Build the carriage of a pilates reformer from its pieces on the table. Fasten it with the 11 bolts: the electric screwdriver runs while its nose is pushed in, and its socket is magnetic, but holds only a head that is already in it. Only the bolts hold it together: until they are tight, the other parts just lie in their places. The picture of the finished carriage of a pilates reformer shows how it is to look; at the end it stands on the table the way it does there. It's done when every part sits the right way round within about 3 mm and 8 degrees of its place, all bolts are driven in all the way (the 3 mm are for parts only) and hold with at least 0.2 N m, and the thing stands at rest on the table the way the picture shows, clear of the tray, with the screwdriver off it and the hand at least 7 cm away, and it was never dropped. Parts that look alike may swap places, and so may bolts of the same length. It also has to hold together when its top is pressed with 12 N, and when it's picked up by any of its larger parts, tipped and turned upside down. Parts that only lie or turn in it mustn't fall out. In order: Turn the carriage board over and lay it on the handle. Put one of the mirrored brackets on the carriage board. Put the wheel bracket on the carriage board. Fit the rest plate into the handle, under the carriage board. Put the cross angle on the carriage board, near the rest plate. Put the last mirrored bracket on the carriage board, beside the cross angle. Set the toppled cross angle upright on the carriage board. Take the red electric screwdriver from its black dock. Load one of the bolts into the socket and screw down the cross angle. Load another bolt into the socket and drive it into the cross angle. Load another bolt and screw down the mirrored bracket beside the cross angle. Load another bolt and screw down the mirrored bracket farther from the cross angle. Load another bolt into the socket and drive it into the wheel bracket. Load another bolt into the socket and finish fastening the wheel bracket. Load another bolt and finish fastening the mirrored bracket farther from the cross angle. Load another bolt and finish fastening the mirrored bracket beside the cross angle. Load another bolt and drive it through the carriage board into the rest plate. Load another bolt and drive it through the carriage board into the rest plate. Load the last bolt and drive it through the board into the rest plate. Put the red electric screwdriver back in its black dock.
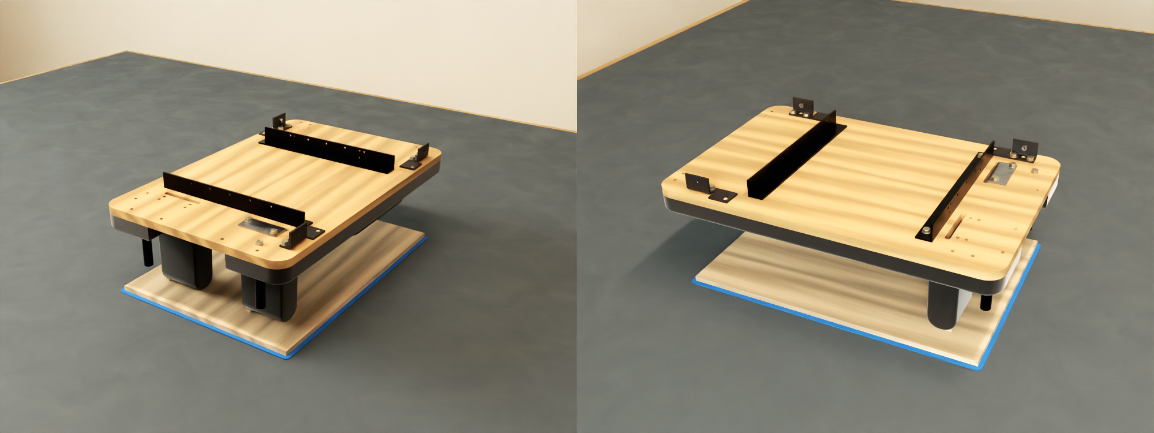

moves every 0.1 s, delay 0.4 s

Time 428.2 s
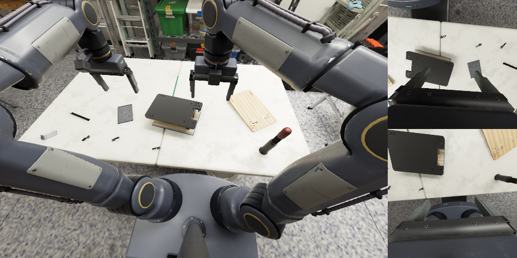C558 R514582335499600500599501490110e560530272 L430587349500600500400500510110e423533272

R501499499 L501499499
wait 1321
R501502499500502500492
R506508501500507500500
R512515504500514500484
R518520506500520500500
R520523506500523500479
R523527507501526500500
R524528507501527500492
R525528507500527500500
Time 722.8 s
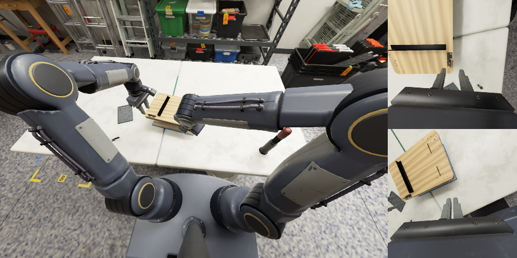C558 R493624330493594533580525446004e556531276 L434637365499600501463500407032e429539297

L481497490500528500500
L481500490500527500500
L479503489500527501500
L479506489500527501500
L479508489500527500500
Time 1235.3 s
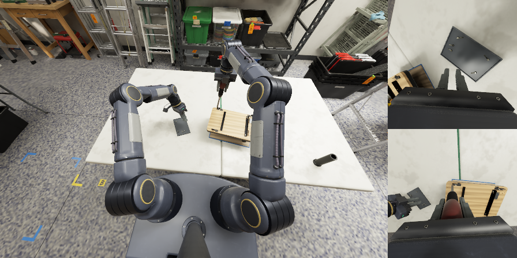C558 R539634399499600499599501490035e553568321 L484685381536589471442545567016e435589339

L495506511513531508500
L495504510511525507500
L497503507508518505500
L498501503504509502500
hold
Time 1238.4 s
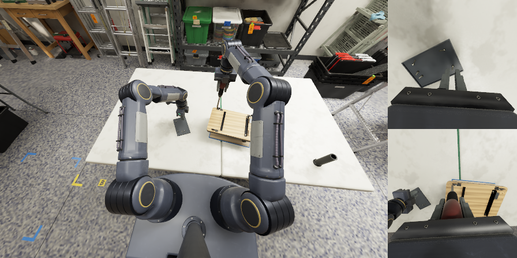C558 R539634399499600499599501490035e553568321 L479692392500600499523500597012e445586339

hold
hold
hold
hold
hold
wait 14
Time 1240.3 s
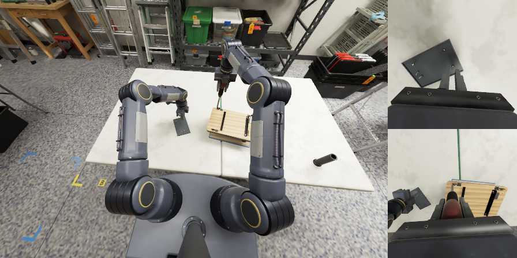C558 R539634399499600499599501490035e553568321 L479692392500600499523500597012e445586339

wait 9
L500500499
R501500497 L499504500
R502501496 L498509500
R502502497 L498510500
R501502498 L499510500
R500502499 L499508500501501500500
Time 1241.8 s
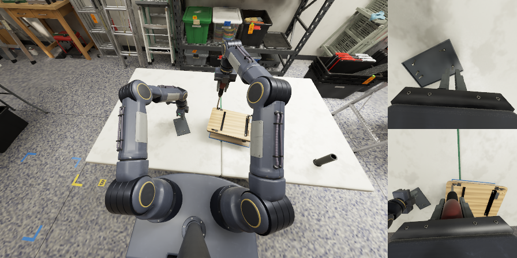C558 R539634399499600499599501490035e553568321 L479692392500600499523500597012e445586339

R500501499 L499505499
R500501498
R501501498
R501501498
R501501498
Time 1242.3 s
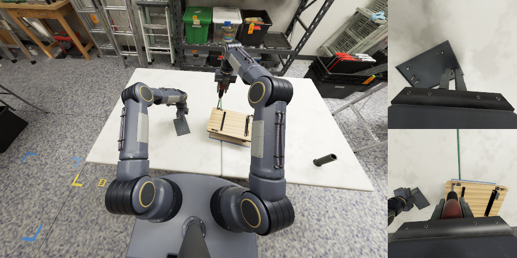C558 R540635398499600499599501490035e553567321 L478698392500600500524500597012e445590340

hold
R500499499
L500499499500500500488
hold
hold
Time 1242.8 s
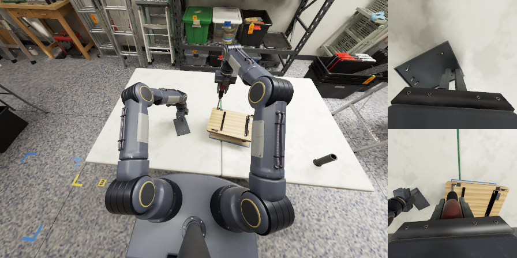C558 R540637398499600500599501490035e554567321 L478698392500600500524500597012e445590340

hold
hold
hold
hold
hold
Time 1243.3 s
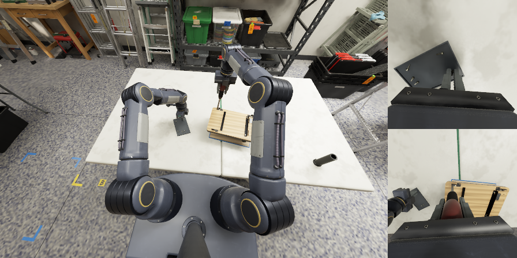C558 R540637398499600499599501490035e554568321 L478698392500600500524500597006e445590340

hold
hold
R500499498
R500502498
R500504499
R500505499
R500505498
R500505498
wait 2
R500503499
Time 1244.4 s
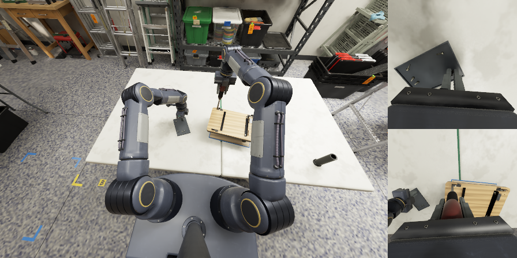C558 R540638398499600500599501490035e554568322 L478698392500600500524500597006e445590341

hold
hold
hold
R500504498
R500504499
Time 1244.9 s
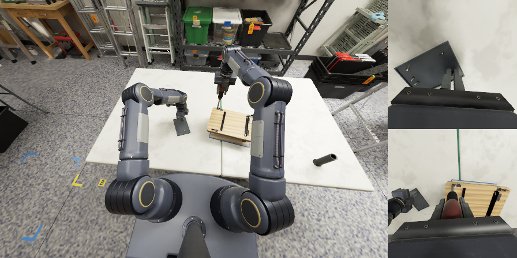C558 R540639398499600500599501490035e554568322 L478698393500600500524500597006e445590341

R500504499
hold
R499504498
hold
R500505498
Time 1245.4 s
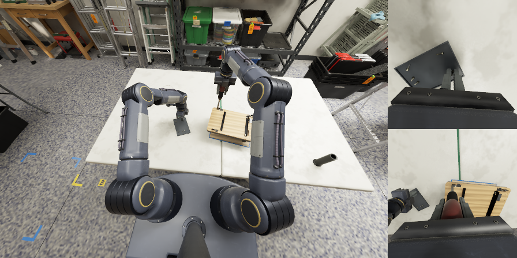C558 R540639398499600500599501490035e554568322 L478698393500600500524500597006e445590341

hold
hold
hold
hold
R500504499
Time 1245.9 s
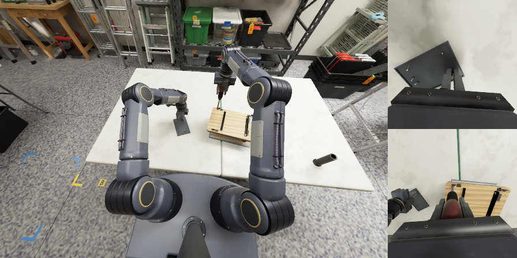C558 R540639398499600500599501490035e553568322 L478698393500600500524500597006e445590341

hold
R500504499
R500504498
hold
hold
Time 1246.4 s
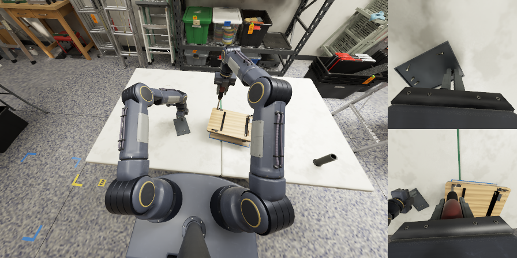C558 R540639398499600500599501490035e554568322 L478698393500600500524500597006e445590341

hold
Re495503502
L499499499
R500503498 L497499498
R500504498 L496499498
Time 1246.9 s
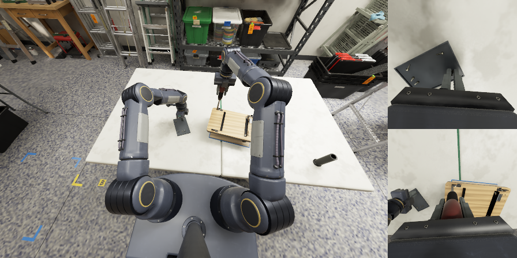C558 R540640398499600500599501490035e554568322 L478698393500600500524500597006e445590341

L496499497
R500504498 L497499497500500500515
R500505499 L498499498500500500504
L500499499
L502499499
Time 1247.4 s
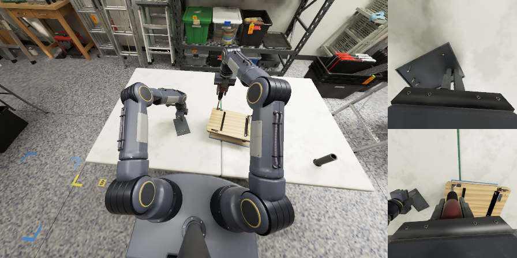C558 R540640398499600500599501490035e553568322 L477698392500600500524500597006e444589341

L504499498
L505500499
L504500499
L502501500
hold
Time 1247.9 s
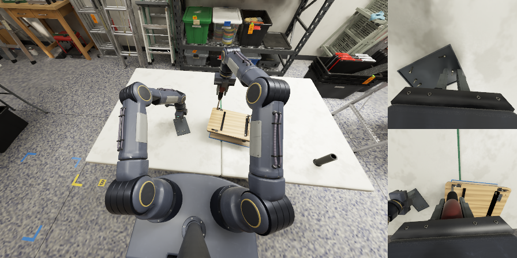C558 R540640399499600499599501490035e553568322 L476698392501600500524500597021e444589340

L501500499
L501499499500500500490
hold
hold
hold
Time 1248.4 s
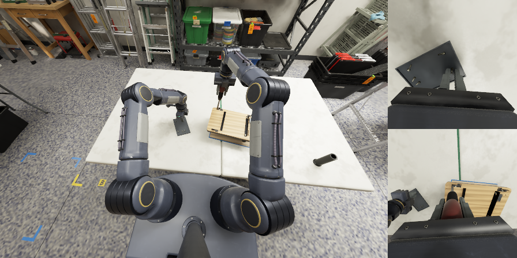C558 R540640399499600499599501490035e552568322 L478698392501600500524500597010e445590341

hold
hold
hold
hold
hold
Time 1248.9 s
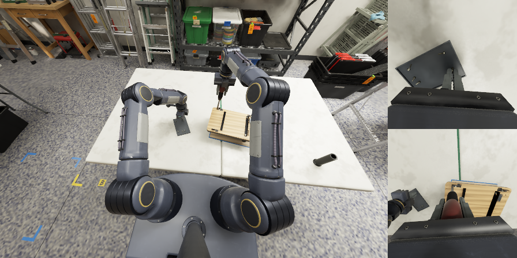C558 R540640399499600499599501490035e552568322 L478698392501600500524500597002e445590341

hold
hold
hold
hold
L500494499500498500500
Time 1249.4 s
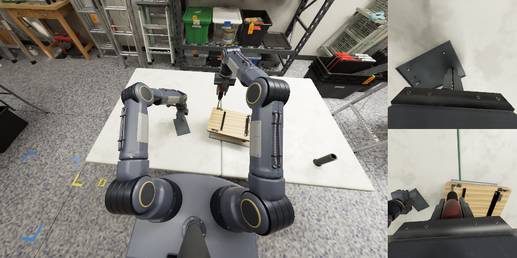C558 R540640399499600499600501490035e552568322 L478698392501600500524500597002e445590341

L500488498499496500500
R500504498 L502483496496491498500
L504483493493485496500
L505485491490477494500
L507488490488471493500
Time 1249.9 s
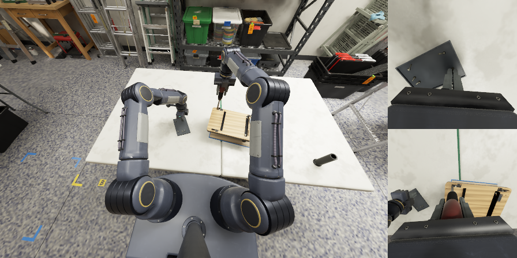C558 R540640399499600499599501490035e552569322 L478698392501600500523500597002e445589341

R500504499 L508490488486468492500
R500505499 L507491487485467492500
L506491487484468493500e485508500
R500504498 L506490487482468494500
L506490487481468494500
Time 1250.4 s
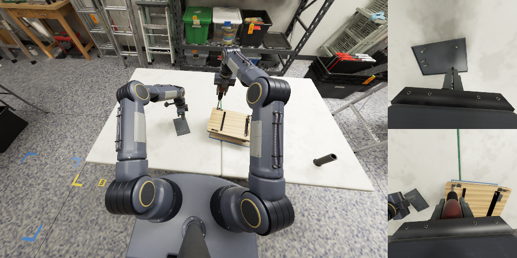C558 R540640399499600500599501490035e553568322 L480690388510599488491513599002e442587340

L507490488481469494500
R500504498 L508490488480470495500
R500505498 L508489488479471495500
L508489488478472495500
L507489487477472495500
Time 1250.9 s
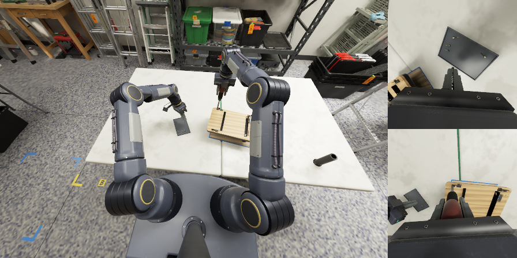C558 R540640399499600500599501490035e553568322 L484685382535589472441544568002e435589339

L507489487475472495500
L507488488474473495500
R500505498 L507488489474475494500
L507489490473476494500
L507489490472477494500
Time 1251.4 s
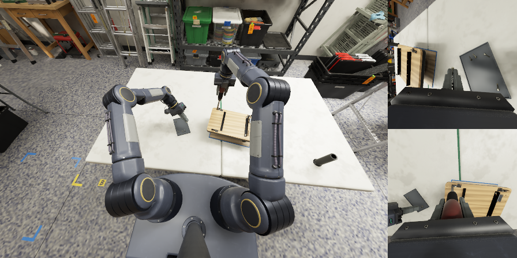C558 R540641399499600500599501490035e553568322 L488679376560572465425566507002e427591338

L507488489472478494500
L509489488470478493500
L511492488470480492500
L516495486470482491500
L519497485470483491500
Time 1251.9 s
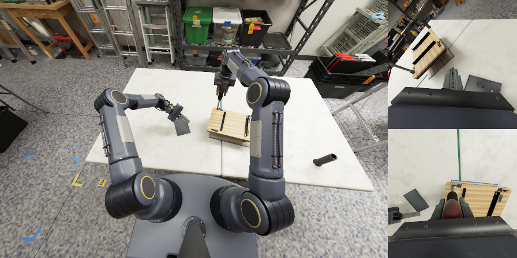C558 R540641399499600500599501490035e553568322 L491674370582548468443559443002e419593336

R501505498 L519499485474485492500
L516500487478488493500
L510499492487493495500
L505500496494497498500
hold
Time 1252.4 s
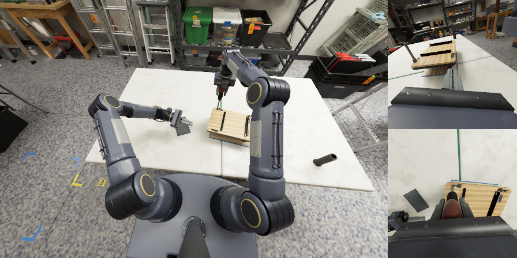C558 R540641399499600500599501490035e553568322 L498670364596521481477520405002e412598333

hold
hold
hold
hold
hold
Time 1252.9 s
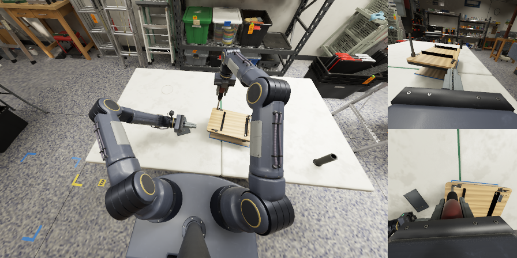C558 R540641399499600500599501490035e553568322 L503670360599511490490499401002e410602333

hold
hold
R501506498
R501505498
hold
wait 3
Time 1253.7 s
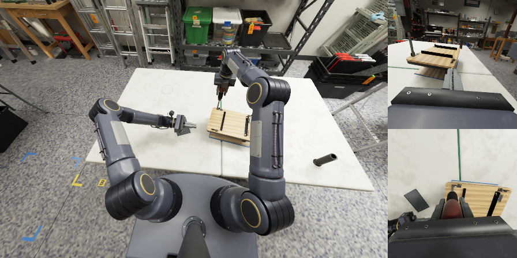C558 R540640399499600500599501490035e553568322 L503670361599511490490500401002e410602333

hold
R500506498
R500505498
hold
hold
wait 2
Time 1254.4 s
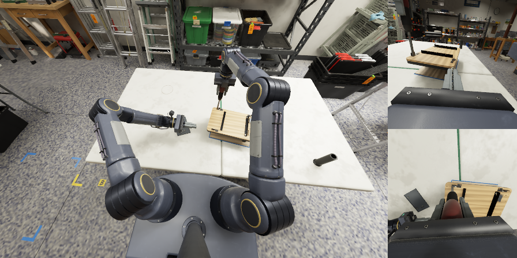C558 R540640399499600500599501490035e553568322 L503670361599511490490500401002e410602333

hold
R501505498
hold
hold
hold
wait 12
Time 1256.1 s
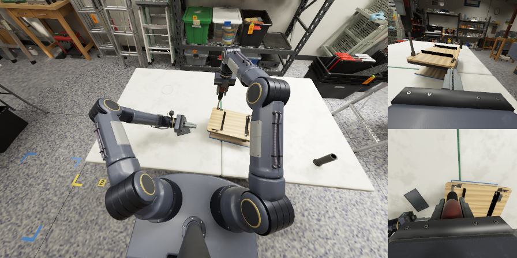C558 R540640399499600500599501490035e553568322 L503670360599511490490500401002e410602333

hold
hold
hold
hold
hold
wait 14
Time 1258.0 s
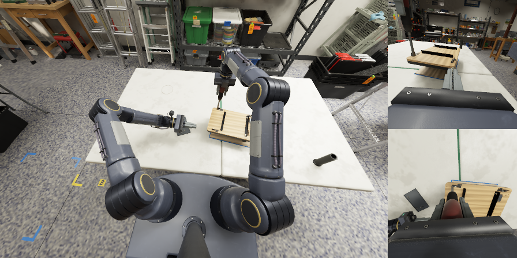C558 R540640399499600500599501490035e553568322 L503670360599511490490500401002e410602333

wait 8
R500503498
R500502498
R500501498
R500500498
hold
R500501498 L500499499
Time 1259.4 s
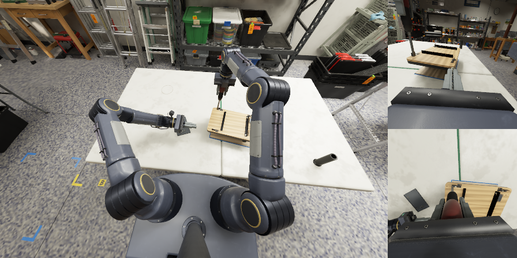C558 R540640399499600500599501490035e553568322 L503670360599511490490500401002e410602333

hold
R500501498
hold
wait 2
R500502499
R500503499
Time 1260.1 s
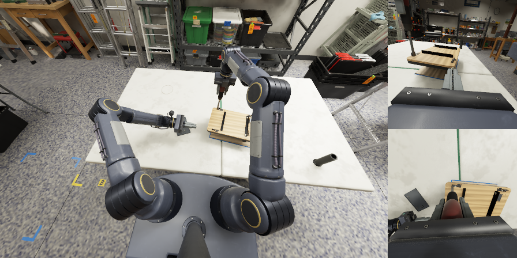C558 R540639398499600500599501490035e553568322 L503670360599511490490500401002e410602333

R500504499
R500504499
R500504499
R500504498
hold
R500504498
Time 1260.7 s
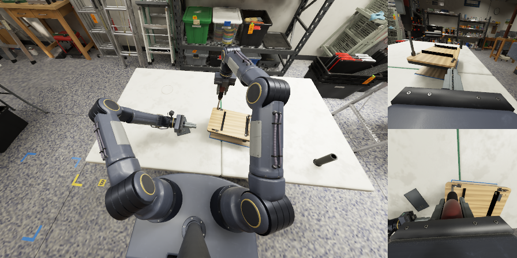C558 R540639399499600499599501490035e553568322 L503670360599511490490500401002e410602333

R500505498
hold
hold
R500504499
hold
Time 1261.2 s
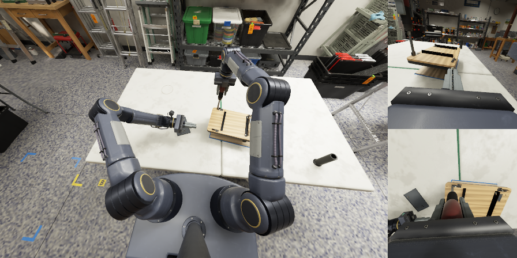C558 R540640399499600500599501490035e553568322 L503670360599511490490500401002e410602333

R500505499
hold
hold
hold
hold
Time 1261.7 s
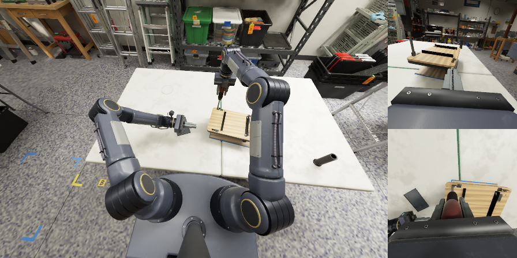C558 R540640399499600499599501490035e553568322 L503670360599511490490500401002e410602333

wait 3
R500502498
R500500498500500500500
R492500498500500493500
R483500498501500486500
R474502497502500479500
R471505497502500476500
R471508497502500476500
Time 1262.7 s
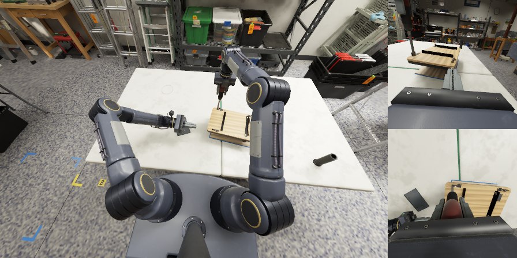C558 R540639398500600500599500490035e552568322 L503670360599511490490500401002e410602333

R475509496502500478500
R484506496502500486500
R492502497501500494500
R500493498500500500500
R504485499499500503500
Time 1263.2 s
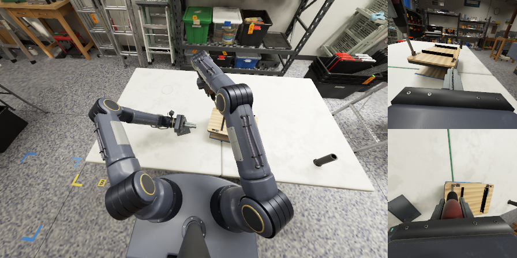C558 R526641397540592502591460489035e530575322 L503670360599511490490500401002e410602333

R507482499499500506500
R506486497500500507500
R503487491500500509500
R497487483499500511500
R488488471499500512500
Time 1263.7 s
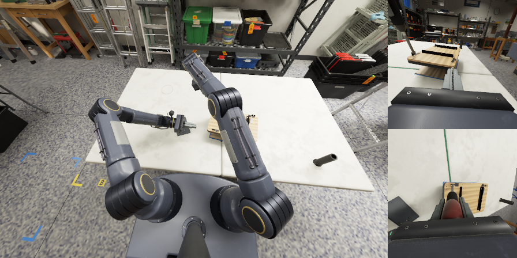C558 R523640397547588502588454489035e523579322 L503670360599511490490500401002e410602332

R479490462499500512500
R474491459499500513500
R472491461499500513500
R473491461499500513500
R474490459499500512500
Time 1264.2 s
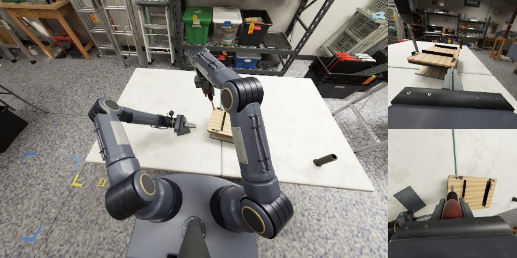C558 R521634388528596501596472489035e531565317 L503670360599511490490500401002e410602332

R478491464499500510500
R482492471499500508500
R490495484499501505500
R497497494
hold
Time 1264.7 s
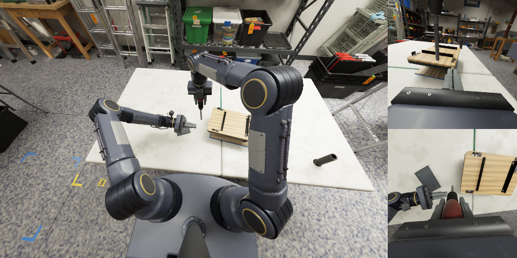C558 R508630370507600500599493490035e539548303 L503670360599511490490500401002e410602333

hold
hold
hold
hold
hold
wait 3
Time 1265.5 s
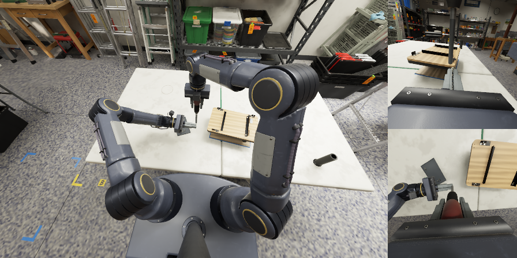C558 R502628362500600499599500489035e541544299 L503670360599511490490500401002e410602333

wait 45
L501497501
L501495504
L500493505
L500493503
L500494500
L501494499
L500493499
L500492499
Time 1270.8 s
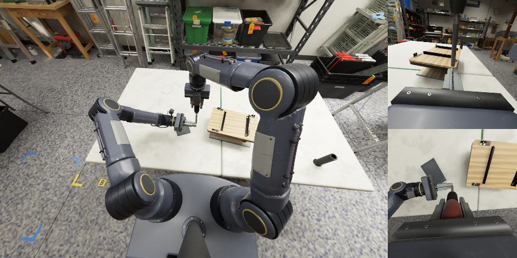C558 R502628362500600499599500489035e541544299 L503668362599511490490500401002e410601333

L501492498
L501493499
L501495499
R501502498500500500500
hold
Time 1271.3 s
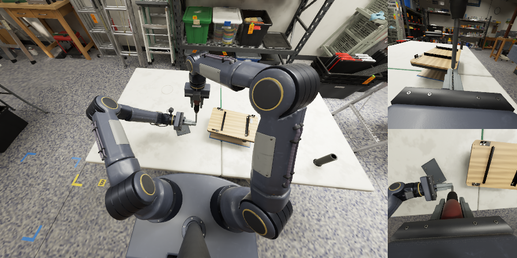C558 R502627362499600499599501489035e541544299 L502666362599512490490499401002e410599332

L501499498
hold
L501499499
R501502499
hold
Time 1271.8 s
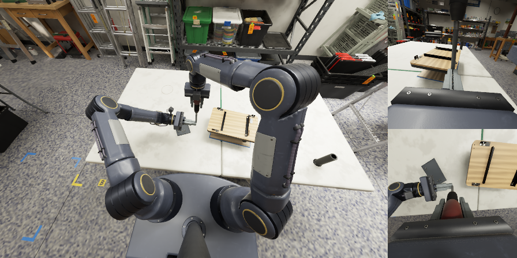C558 R502627362500600499599500489035e541544299 L502665362599512489489500401001e410598332

hold
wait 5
L501498499500500499515
hold
hold
hold
